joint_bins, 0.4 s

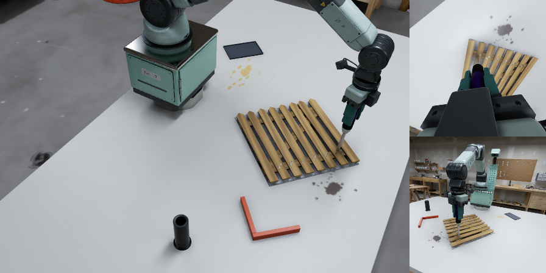R joints -6 57 -5 68 5 56 18, 610 12 172, -1 1 -100, -29 -96 0, 29. Camera 681 -920 958, -36 59 -72, 85 52 0

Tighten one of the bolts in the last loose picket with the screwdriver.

128 129 128 128 128 127 128 0
